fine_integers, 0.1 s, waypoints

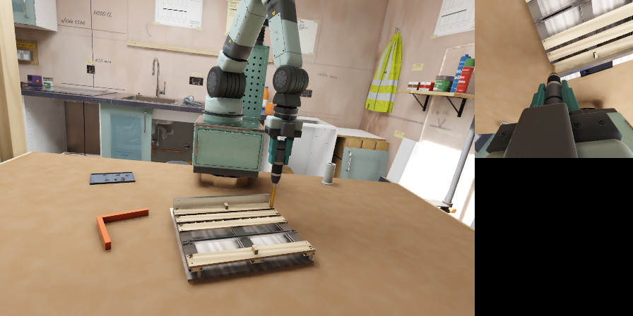R 299 139 949, 0 0 -100, 12 -99 0, 31. Camera 1062 -43 1160, -96 8 -27, 5 99 11
29928,13915,94886,-31344,-1938,-52,3084

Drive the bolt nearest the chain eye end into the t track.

29866,13807,94835,-31376,-1787,48,0
